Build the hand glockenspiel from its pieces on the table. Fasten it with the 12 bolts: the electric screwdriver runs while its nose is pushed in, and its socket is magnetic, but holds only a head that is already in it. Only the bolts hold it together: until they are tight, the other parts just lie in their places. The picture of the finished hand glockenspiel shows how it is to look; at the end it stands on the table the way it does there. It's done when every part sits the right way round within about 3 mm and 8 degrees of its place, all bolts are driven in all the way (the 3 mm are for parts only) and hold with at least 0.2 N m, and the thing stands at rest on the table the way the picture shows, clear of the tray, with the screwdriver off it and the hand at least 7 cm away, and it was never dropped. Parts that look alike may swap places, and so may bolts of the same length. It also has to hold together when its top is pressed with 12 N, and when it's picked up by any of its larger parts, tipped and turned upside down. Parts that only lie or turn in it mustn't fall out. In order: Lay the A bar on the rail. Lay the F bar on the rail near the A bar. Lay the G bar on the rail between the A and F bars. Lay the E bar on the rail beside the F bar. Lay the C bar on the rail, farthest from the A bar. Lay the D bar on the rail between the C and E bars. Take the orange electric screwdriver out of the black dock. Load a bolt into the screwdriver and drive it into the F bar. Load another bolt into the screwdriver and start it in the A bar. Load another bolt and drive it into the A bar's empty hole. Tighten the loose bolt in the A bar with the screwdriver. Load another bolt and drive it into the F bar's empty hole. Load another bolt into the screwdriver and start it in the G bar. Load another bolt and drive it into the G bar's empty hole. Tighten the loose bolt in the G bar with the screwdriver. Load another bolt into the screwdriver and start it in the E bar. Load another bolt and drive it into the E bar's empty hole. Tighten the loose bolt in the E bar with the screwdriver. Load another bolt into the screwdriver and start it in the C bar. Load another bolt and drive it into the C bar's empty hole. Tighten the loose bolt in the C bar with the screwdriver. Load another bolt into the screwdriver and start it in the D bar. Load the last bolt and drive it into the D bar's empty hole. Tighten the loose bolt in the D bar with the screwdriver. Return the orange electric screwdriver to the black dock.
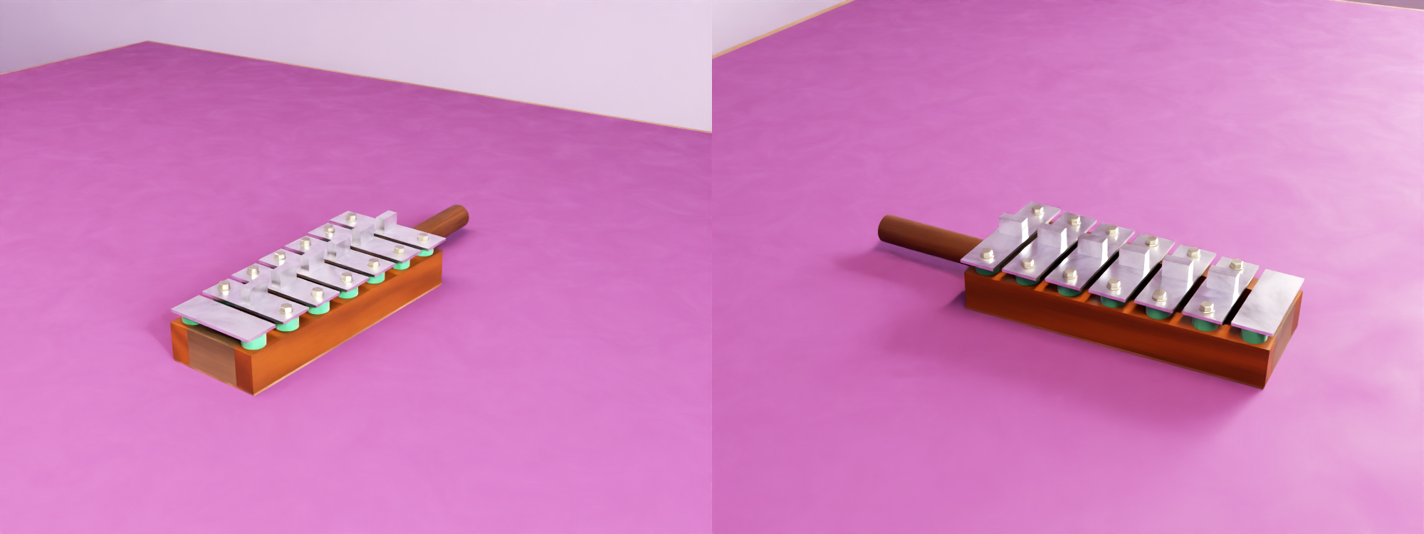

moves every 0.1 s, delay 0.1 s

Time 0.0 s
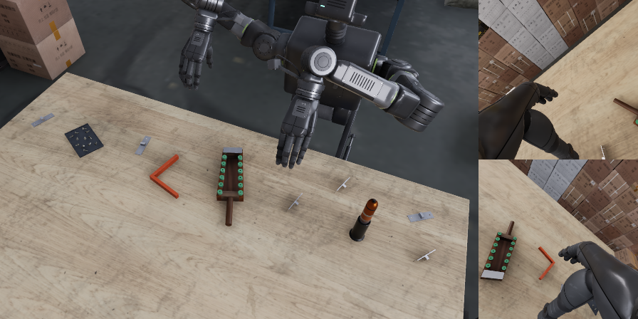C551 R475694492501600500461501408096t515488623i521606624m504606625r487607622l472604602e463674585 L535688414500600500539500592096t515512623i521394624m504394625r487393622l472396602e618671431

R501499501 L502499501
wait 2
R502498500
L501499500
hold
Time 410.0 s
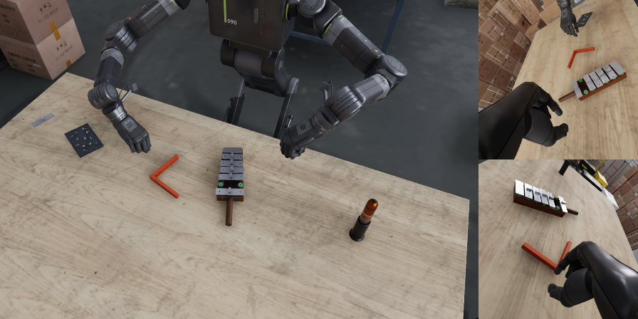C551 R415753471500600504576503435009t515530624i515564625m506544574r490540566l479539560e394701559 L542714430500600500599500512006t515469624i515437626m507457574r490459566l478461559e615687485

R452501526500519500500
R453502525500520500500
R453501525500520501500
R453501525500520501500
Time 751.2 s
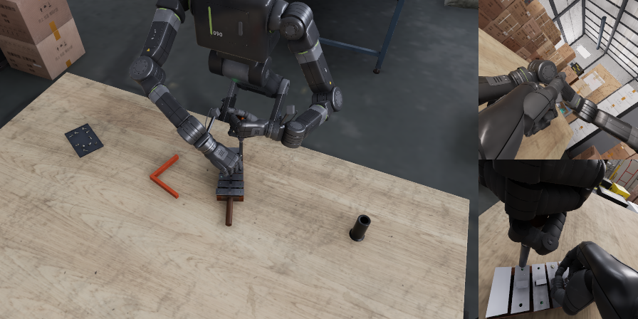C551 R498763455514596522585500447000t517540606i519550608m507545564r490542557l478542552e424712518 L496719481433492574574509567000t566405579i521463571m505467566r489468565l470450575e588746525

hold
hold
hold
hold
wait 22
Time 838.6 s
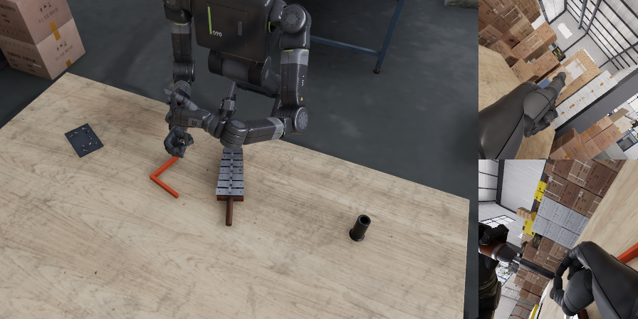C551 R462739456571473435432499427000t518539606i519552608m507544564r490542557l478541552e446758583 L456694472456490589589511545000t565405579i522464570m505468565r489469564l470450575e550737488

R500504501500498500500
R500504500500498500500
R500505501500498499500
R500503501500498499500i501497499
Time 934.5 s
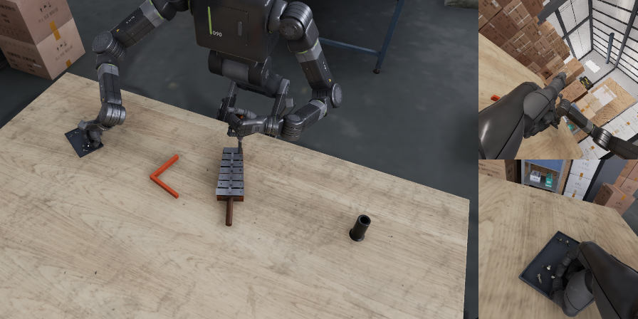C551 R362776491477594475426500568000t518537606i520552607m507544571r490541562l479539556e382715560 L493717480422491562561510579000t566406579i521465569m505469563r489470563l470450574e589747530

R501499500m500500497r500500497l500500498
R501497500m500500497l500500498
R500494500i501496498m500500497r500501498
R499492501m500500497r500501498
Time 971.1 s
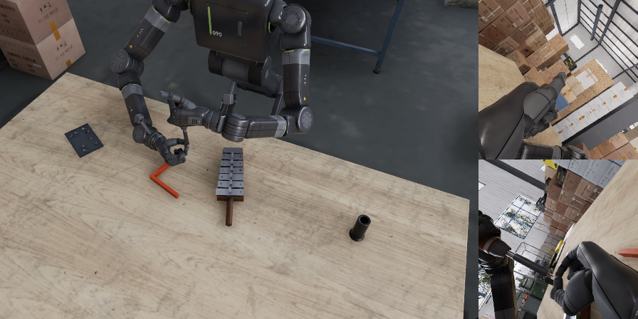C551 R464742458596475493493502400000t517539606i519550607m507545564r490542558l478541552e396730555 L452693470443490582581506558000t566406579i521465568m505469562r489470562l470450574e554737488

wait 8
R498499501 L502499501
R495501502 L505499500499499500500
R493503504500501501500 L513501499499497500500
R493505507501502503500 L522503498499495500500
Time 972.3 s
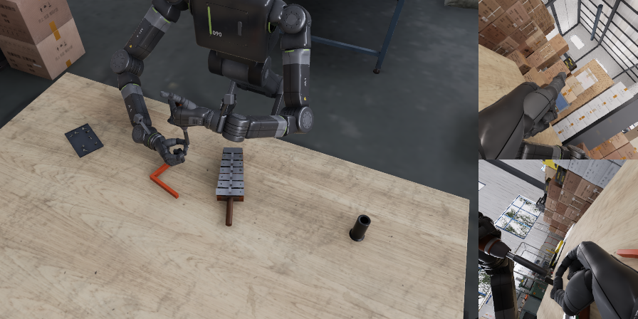C551 R462742458597475493493502400000t517539606i519550607m507545564r490542558l478541552e396730556 L453693470442490581581506558000t566406579i521465568m505469562r489470562l470450574e556738489

R497505512503504506500 L532510497498492500500
R503505516504506510500 L540516495498489501500
R510504521505508513500 L541526495498488501500
R515503524507509515500 L538534495498488502500
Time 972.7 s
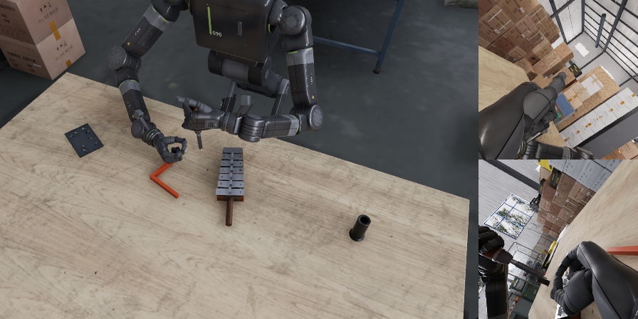C551 R462745462598485486486505401000t517539606i519550607m507545564r490542558l478541552e391729564 L466698467432491573573508568000t566406579i521465568m505469562r489470562l470450574e569742499

R518502525507510516500 L531537496498490501500
R519501524507510516500 L525536496498492501500
R519501524507510516500 L516529497498494501500
R519502524507511516500 L508522498
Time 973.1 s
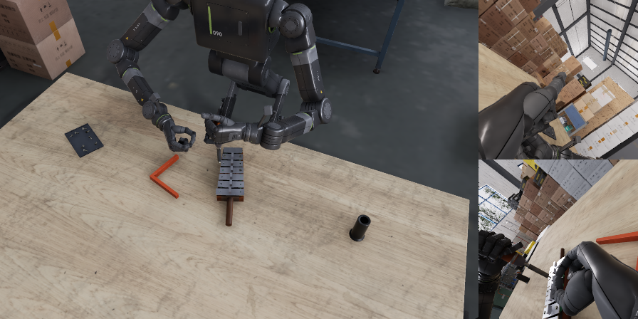C551 R469747472596509472471510405000t517539606i519550607m507545564r490542558l478541552e389730574 L478713465423491563562511577000t566406579i521465568m505469562r489470562l470450574e576747512

R520503521507511517500 L502513499
R521504517507510517500e513513500 L500507500
R523505511507510516500 L500503500
R525506505507511516500 L500501500500500499500
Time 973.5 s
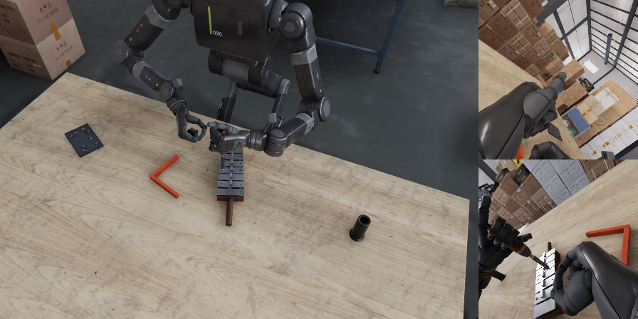C551 R477750479586534460455511411000t517539606i519550607m507545564r490542558l478541552e394736576 L479719464422491562561512578000t566406579i521465568m505469562r489470562l470450574e575748514

R527506501507511516500e533519474
R527506498508510517500
R527507496508510517500
R528508495508511517500
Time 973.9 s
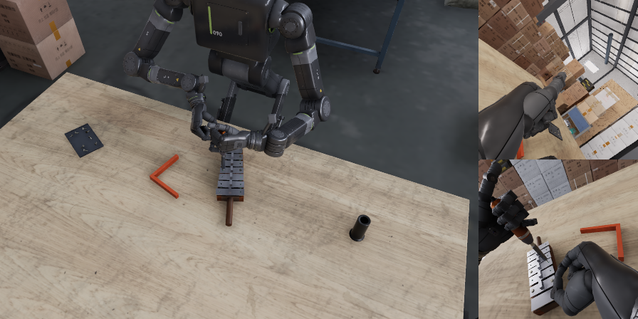C551 R487753479569556453440507420000t517539606i519550607m507545564r490542558l478541552e409744564 L479719464422491562561511578000t566406579i521465568m505469562r489470562l470450574e576748514

R527509492506510515500
R525510488506508513500e545506470
R519512483504506509500
R512512481502504505500
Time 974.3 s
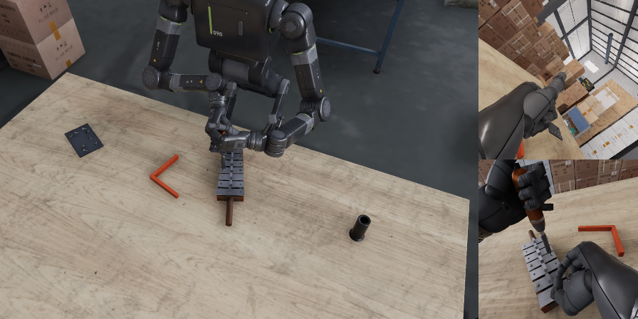C551 R497758474550572451430501429000t517539606i519550607m507545564r490542558l478541552e427747553 L479719464422491562561511578000t566406579i521465568m505469562r489470562l470450574e576748514

R505510485501502503500
R501506491
R500503496
hold
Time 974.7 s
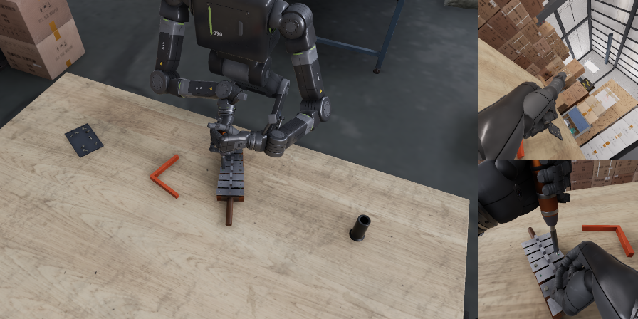C551 R499762469546574451428499431000t517539606i519550607m507545564r490542558l478541552e431747550 L479719464422491562561511578000t566406579i521465568m505469562r489470562l470450574e576748514

hold
hold
hold
hold
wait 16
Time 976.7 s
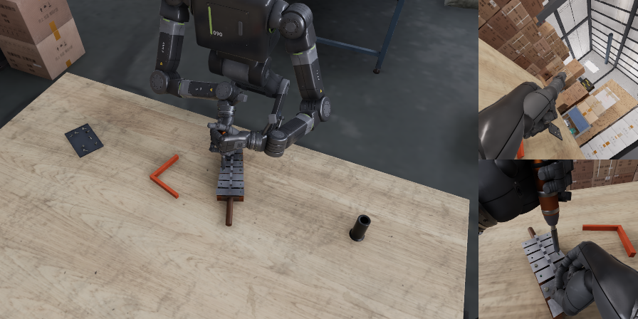C551 R499762469546574451428499431000t517539606i519550607m507545564r490542558l478541552e431747550 L479719464422491562561511578000t566406579i521465568m505469562r489470562l470450574e576748514

hold
hold
hold
hold
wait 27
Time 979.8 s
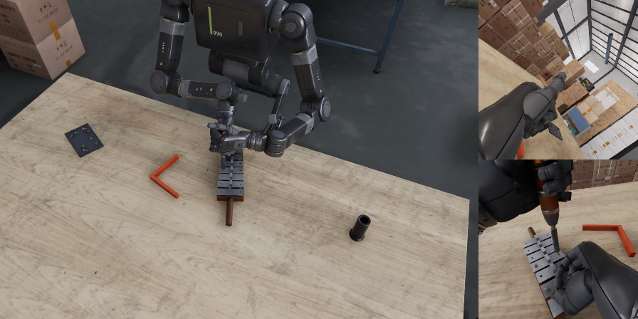C551 R499762469546574451428499431000t517539606i519550607m507545564r490542558l478541552e431747550 L479719464422491562561511578000t566406579i521465568m505469562r489470562l470450574e576748514

hold
hold
hold
hold
hold
hold
Lm500498496
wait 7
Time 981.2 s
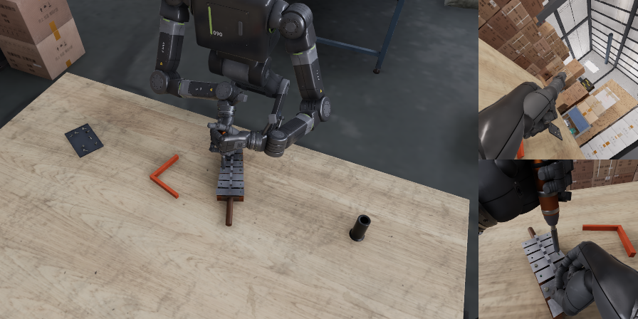C551 R499762469546574451428499431000t517539606i519550607m507545564r490542558l478541552e431747550 L479719464422491562561511578000t566406579i521465568m505470562r489470562l470450574e576748514

hold
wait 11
L499498502
hold
L499498502
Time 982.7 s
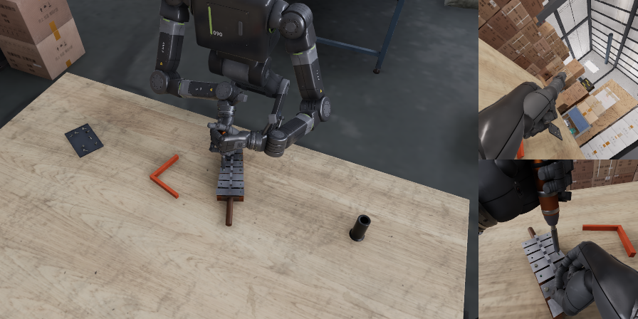C551 R499762469546574451428499431000t517539606i519550607m507545564r490542558l478541552e431747550 L479719464422491562561511578000t566406579i521465568m505470562r489470562l470450574e576748514

hold
L498498501
hold
L499499501
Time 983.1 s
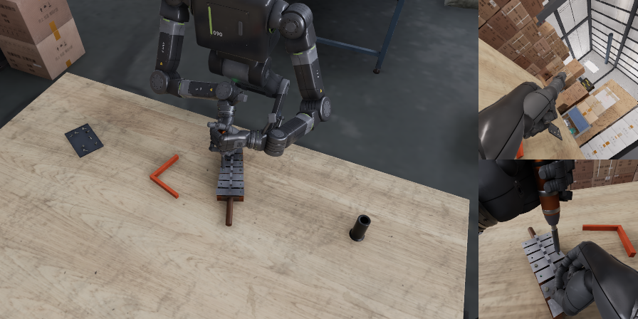C551 R499762469546574451428499431000t517539606i519550607m507545564r490542558l478541552e431747550 L479719465422491562561511578000t566406579i521465568m505470562r489470562l470450574e576748514

hold
L499500501
L499500501
L499501501
hold
L499500500
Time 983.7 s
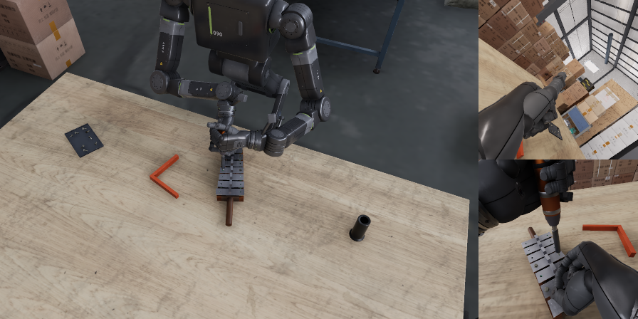C551 R499762469546574451428499431000t517539606i519550607m507545564r490542558l478541552e431747550 L479719465422491562561511578000t566406579i521465568m505470562r489470562l470450574e576749514

hold
L500499500
L501499501
L501499502
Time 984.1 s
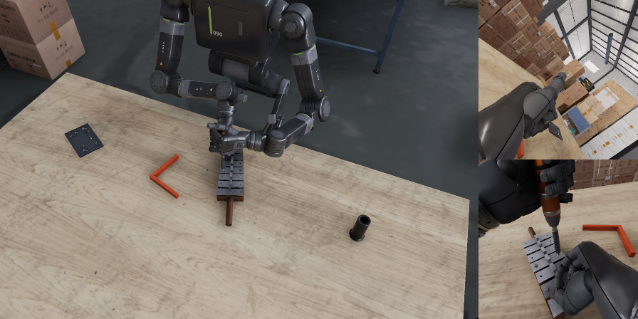C551 R499762469546574451428499431000t517539606i519550607m507545564r490542558l478541552e431747550 L479719464422491562561511578000t566406579i521465568m505470562r489470562l470450574e576749514

L499499503
L498499502
L497499501
L497499500
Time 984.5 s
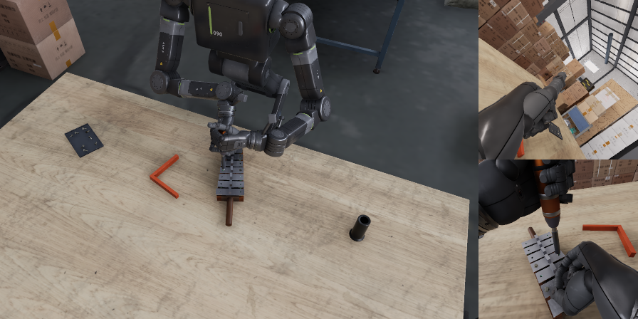C551 R499762469546574451428499431000t517539606i519550607m507545564r490542558l478541552e431747550 L479719465422491562561511578000t566406579i521465568m505470562r489471562l470450574e576749515

hold
L499499499
L500500500
hold
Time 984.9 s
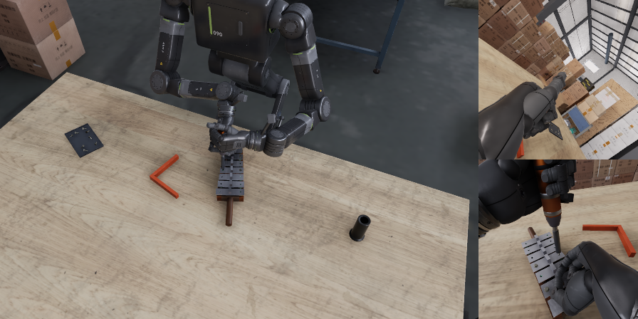C551 R499762469546574451428499431000t517539606i519550607m507545564r490542558l478541552e431747550 L479719465422491562561511578000t566406579i521465568m505470562r489470562l470450574e575749514

L500500501
L500499501
hold
hold
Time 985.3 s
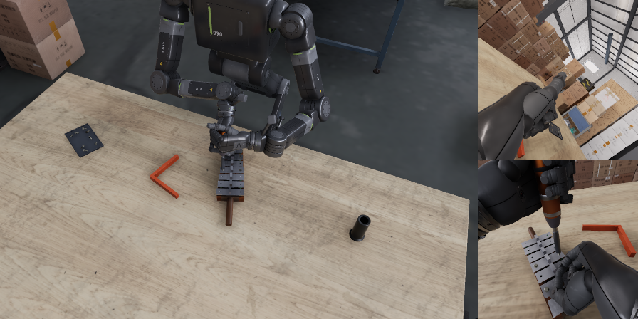C551 R499762469546574451428499431000t517539606i519550607m507545564r490542558l478541552e431747550 L479720465422491562561512578000t566406579i521465568m505470562r489470562l470450574e575749515

hold
hold
hold
hold
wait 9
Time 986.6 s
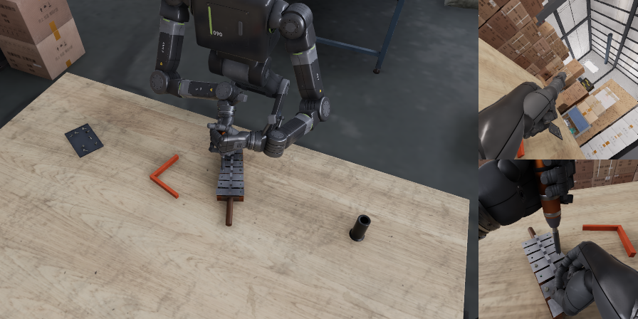C551 R499762469546574451428499431000t517539606i519550607m507545564r490542558l478541552e431747550 L479720465422491562561512578000t566406579i521465568m505470562r489470562l470450574e575749515

hold
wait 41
L499499500500499499500
R500500500 L499498499501499499500
R500502500 L498498497502500499500
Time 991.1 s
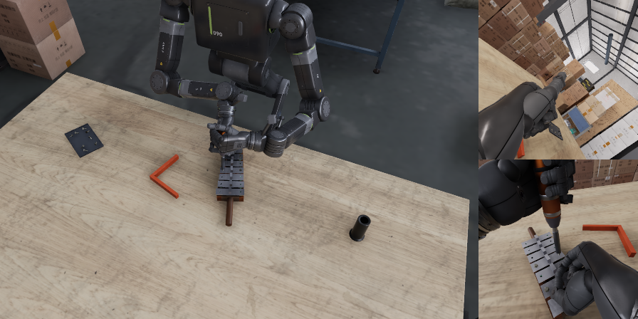C551 R499762469546574451428499431000t517539606i519550607m507545564r490542558l478541552e431747550 L479720464422491561560511579000t566406579i521465568m505470562r489470562l470450574e575749515

R499503500 L498499496503500499500
R499503500 L499499496503500500500
R499504500 L500498496503500500500
R500503500 L500498496503500500500
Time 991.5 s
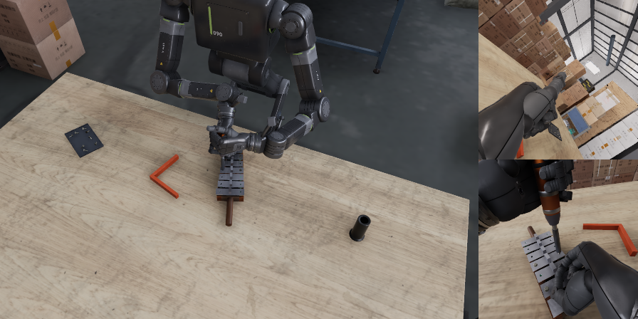C551 R500764468546574451428499431000t517539606i519550607m507545564r490542558l478541552e431747551 L479720462422488561561508579000t566406579i521465568m505470562r489471562l470450574e575749514

R500503501 L500499496503500499500
L500499496503500499500
R499503500 L501499496503500500500
L500499497503500500500
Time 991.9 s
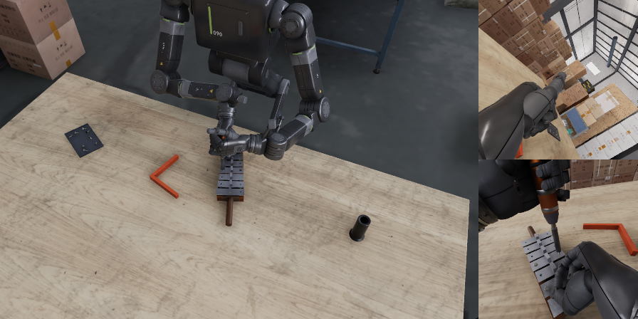C551 R500764468546574451428499431000t518539605i519550607m507545564r490542558l478541552e431747551 L479719461422485561561505579000t566406579i521465568m505470562r489470562l470450574e575748513

L500498497503500499500
L499498496503500499500
L499498496503499499500
L499499496504499499500
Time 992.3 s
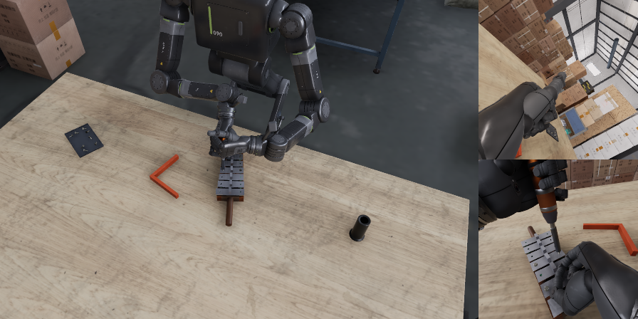C551 R500764468546574451428499431000t518539605i519550607m507545564r490542558l478541552e431747551 L479719459422482560561501580000t566406579i521465568m505470562r489470562l470450574e574748512

L499498495504500499500
L499499494504500500500
L499499495503500500500i501499497
L499499495503500499500
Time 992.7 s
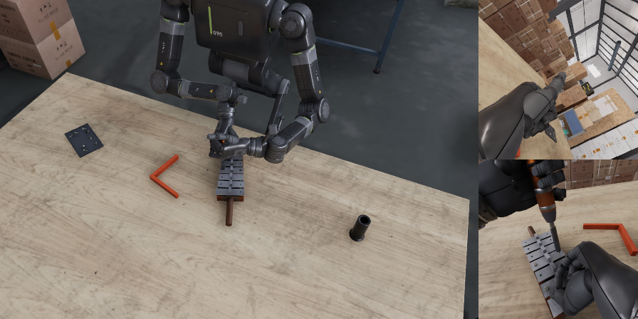C551 R500764468546574451428499431000t518539605i519550607m507545564r490542558l478541552e431747551 L479719457422479559561498579000t566406579i521465568m505470562r489470562l470450574e574748511

L499498495503500499500
L499498496503499499500
L499499497503499499500
L499500499502500499500
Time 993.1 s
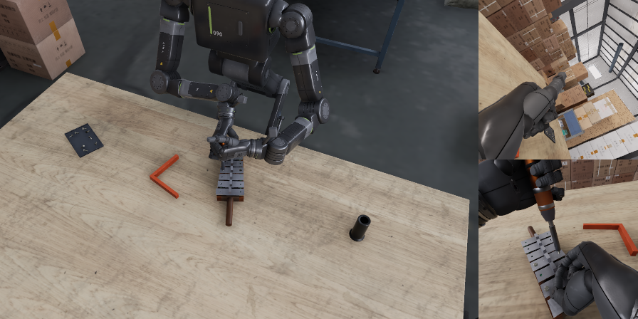C551 R500764468546574451428499431000t518539605i519550607m507545564r490542558l478541552e431747551 L479719455422477558560494580000t566406579i522465568m505470562r489470562l470450574e574747510

hold
L499501501
L499501501
L499502501
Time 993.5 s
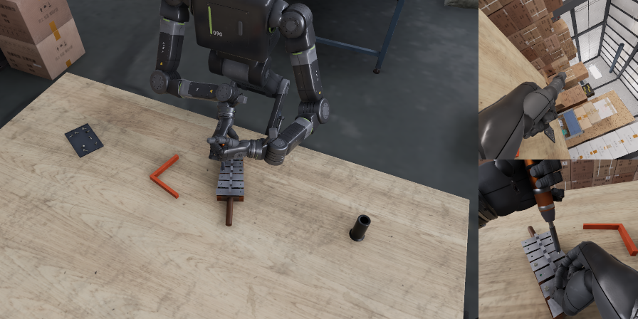C551 R500764468546574451428499431000t518539605i519550607m507545564r490542558l478541552e431747551 L479719455422477558561494579000t566406579i522465568m505470562r489470562l470450574e574747510

L499501502
L499502502
L499503502
L498505502
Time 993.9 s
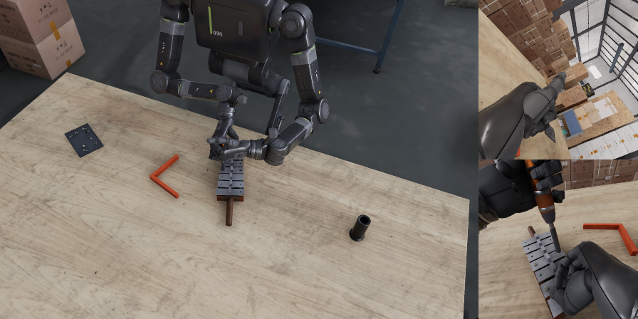C551 R500764468546574451428499431000t518539605i519550607m507545564r490542558l478541552e431747551 L479720455422478558561495579000t566406579i522465568m505470562r489470562l470450574e573747510

L498506502
L499505502
L499505502
hold
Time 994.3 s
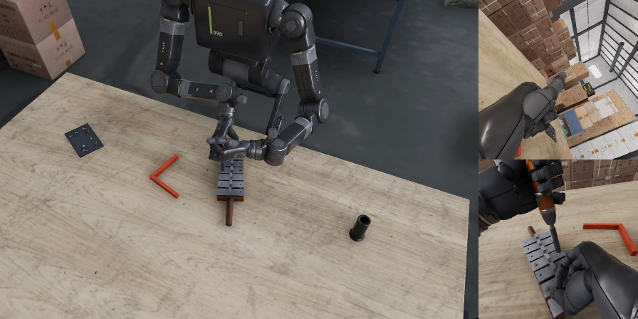C551 R500764468546574451428499431000t518539605i519550607m507545564r490542558l478541552e431747551 L479721456422478559561495579000t566406579i522465568m505470562r489470562l470450574e573748510

hold
hold
hold
L499503500
